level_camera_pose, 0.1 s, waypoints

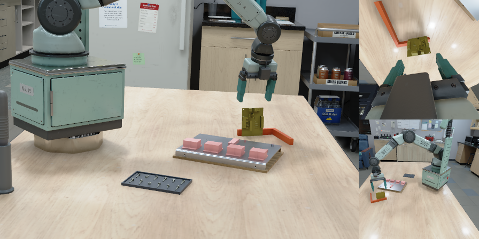R 251 375 1841, -7 97 23, -95 0 -31, 86. Camera 502, 1 24 97, 100 -4 0
R563594710493597523405500469086

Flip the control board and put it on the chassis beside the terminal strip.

R563594709479571567405500470086
